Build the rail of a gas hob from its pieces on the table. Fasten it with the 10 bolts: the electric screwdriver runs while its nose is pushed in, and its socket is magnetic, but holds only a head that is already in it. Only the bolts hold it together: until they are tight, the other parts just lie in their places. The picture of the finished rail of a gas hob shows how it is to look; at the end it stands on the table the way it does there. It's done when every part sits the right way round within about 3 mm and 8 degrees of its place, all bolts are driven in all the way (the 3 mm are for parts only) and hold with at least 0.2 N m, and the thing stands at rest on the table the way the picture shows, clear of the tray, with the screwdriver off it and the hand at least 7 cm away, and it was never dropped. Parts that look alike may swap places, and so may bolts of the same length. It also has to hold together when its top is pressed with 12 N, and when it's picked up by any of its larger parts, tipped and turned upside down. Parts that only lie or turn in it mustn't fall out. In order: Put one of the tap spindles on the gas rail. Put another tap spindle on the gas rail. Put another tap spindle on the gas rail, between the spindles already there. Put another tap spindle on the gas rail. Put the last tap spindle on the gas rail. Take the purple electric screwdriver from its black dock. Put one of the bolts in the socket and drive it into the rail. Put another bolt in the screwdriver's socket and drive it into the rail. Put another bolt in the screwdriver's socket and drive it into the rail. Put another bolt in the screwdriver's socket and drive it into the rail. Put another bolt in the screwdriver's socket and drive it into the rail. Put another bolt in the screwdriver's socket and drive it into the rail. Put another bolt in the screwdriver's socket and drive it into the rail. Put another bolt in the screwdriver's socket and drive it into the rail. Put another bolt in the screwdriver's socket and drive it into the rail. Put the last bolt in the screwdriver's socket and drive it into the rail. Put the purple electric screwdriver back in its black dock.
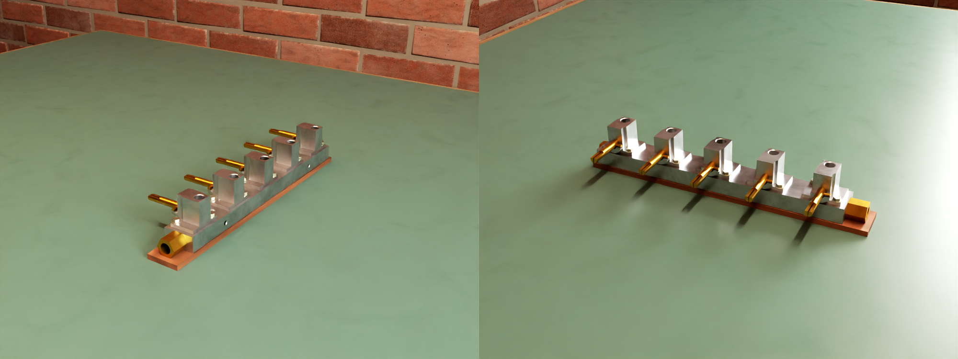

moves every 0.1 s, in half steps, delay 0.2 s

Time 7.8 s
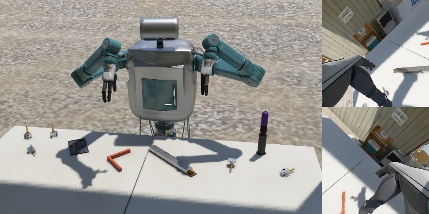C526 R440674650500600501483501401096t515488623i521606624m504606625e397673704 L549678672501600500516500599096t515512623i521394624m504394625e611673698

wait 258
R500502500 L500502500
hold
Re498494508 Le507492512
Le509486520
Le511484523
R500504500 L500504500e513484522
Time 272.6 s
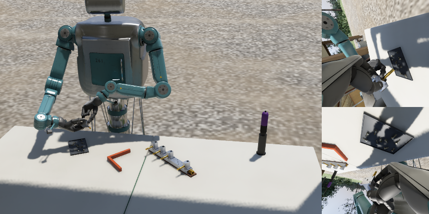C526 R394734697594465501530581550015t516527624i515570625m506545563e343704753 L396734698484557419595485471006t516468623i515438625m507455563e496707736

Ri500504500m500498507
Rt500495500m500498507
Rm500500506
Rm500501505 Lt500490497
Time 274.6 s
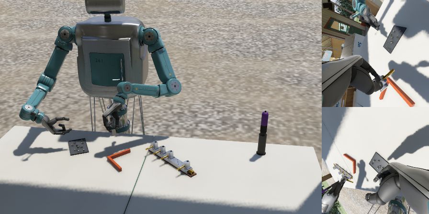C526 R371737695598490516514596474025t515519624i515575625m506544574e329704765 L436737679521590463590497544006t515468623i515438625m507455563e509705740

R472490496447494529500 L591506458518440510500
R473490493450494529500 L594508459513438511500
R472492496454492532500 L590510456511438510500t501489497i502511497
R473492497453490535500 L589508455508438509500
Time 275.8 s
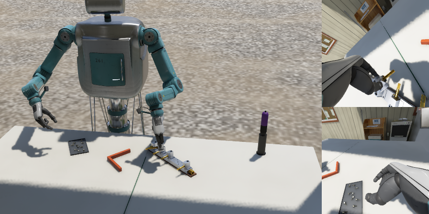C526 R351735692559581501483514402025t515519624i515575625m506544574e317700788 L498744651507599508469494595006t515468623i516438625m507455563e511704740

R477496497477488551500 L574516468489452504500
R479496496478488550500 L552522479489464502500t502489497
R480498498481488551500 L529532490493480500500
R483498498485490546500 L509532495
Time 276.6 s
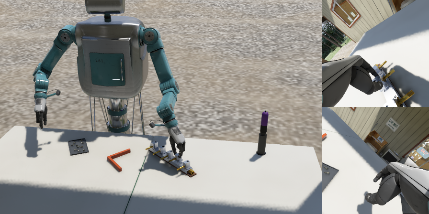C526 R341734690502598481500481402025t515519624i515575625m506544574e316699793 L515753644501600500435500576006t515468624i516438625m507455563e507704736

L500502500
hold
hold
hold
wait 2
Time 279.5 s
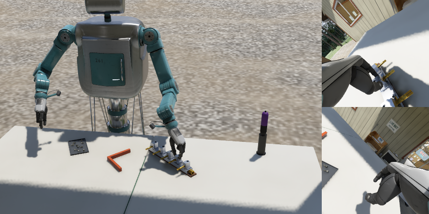C526 R341734691500598480501480402025t515519624i515575625m506544574e316699793 L515755644499600497433501574006t515468624i516438625m507455563e506705737

L499504498
L500506500
hold
L499504503t502490497
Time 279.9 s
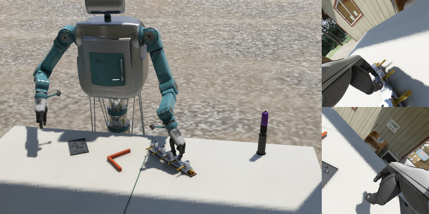C526 R341734691500598480501480402025t515519624i515575625m506544574e316699793 L515756644499600497432501574006t515468624i516438625m507455563e506705738

L498504501
L500506500i501512496
L500508500t500490497
L500508500
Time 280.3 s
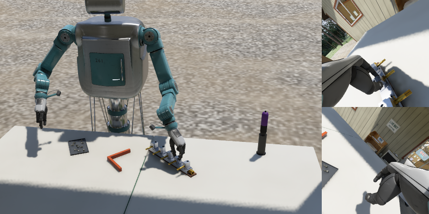C526 R341734691500598480501480402025t515519624i515575625m506544574e316699793 L515756644499600497432502574004t516466623i516439625m507455563e506706738

L501506502t500495499i501505499
Lt501500500i500501500m500500501
Lt500502500i500498500
Lt500504500i500497500m500501502
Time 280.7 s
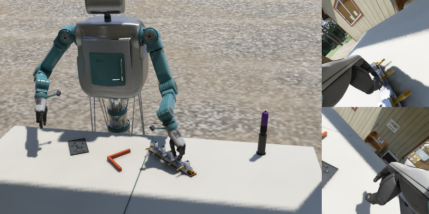C526 R341734691500598480501480402025t515519624i515575625m506544574e316699793 L515757644499600497432501574002t516465623i516441624m507455563e506706738

L500498500t500504500i500496500
L499492498t500504500i500496500
L501488497t500506501i500494501m500500503
L501486497t499506501m500500506
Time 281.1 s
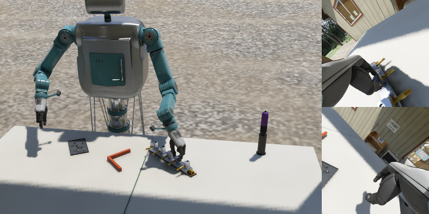C526 R341734691500598480501480402025t515519624i515575625m506544574e316699793 L515758644499600497432501574007t516469623i516438625m507456565e506706738

L500488500t499505501i499496501m500500506
L501488502m500500505
L504490502
L505490504t500501500i500499500m499500502
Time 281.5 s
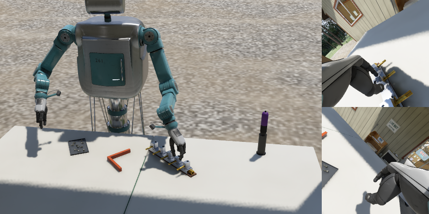C526 R341734691500598480501480402025t515519624i515575625m506544574e316699793 L515755644499600497432501574016t515475624i516432626m507456570e506705738

L505490504m499500502
L505490504
L506488506m500500501
L506490506
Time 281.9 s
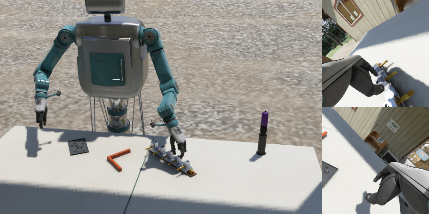C526 R341734691500598480501480402025t515519624i515575625m506544574e316699793 L516753645499600497432501574018t515476624i515430626m506456573e507705738

L506490506
hold
hold
L500500500
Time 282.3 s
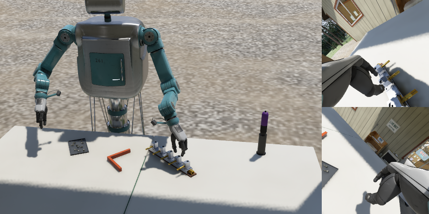C526 R341734691500598480501480402025t515519624i515575625m506544574e316699793 L517750646499600497432501574018t515476624i515430626m506456574e508705739

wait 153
B498506500
B494517500
B489528500
B484538501
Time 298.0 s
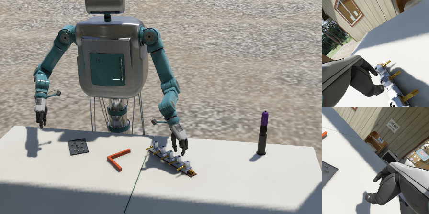C526 R341734691501598480501480402025t515519624i515575625m506544574e317699793 L518750646499600497432501574018t515476624i515430626m506456574e509705740

L503500501 B481546501
B480552501
B478556501
R502500499 B477558501
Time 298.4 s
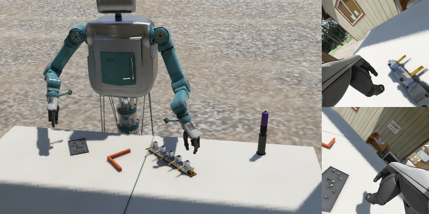C526 R359734694501598480502480402025t515519624i515575625m506544574e334699797 L535750650499600497432501574018t515476624i515430626m506456574e526705744

B478557500
B479553500
B481547501
B484539501
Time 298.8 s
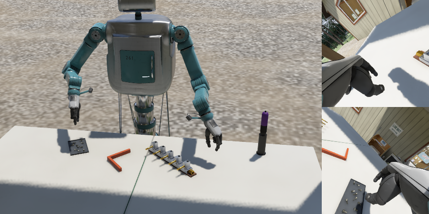C526 R386734700500598480502480402025t515519624i515575625m506544574e361699803 L563750657498600497432501573018t515476624i515430626m506456574e553705750

B488530500
B493520500
B497509500
hold
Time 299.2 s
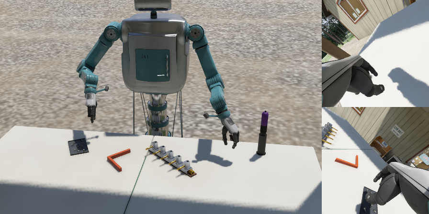C526 R406734705500598480502480402025t515519624i515575625m506544574e380699807 L582750661498600497432501573018t515476624i515430626m506456574e573705754

hold
hold
hold
hold
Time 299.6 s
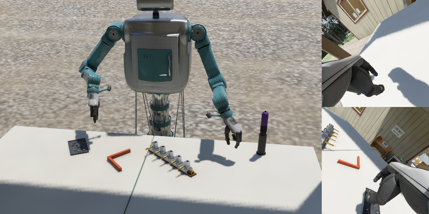C526 R407734705501598480502480402025t515519624i515575625m506544574e382699807 L584750661499600497432501573018t515476624i515430626m506456574e575705755

hold
hold
hold
hold
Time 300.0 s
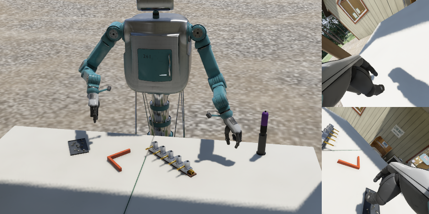C526 R408734705500598480502480402025t515519624i515575625m506544574e382699807 L584750661499600497432501573018t515476624i515430626m506456574e575705755

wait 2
Lt500504501i500495501m500500504
Lt500515502i500483502m499499520
Lt500526501i502476501m498478542
Lt500529498i503473497m498445544
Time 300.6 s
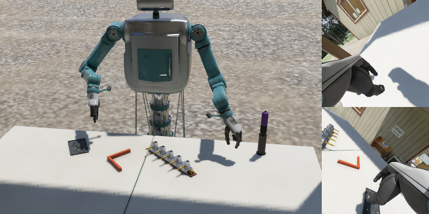C526 R408734705500598480502480402025t515519624i515575625m506544574e382699807 L584750661499600497432501573022t515478625i515426627m506457577e575705755

Lt500522497i502481496m499447529
Li504490497m500464508
Lm500482500
hold
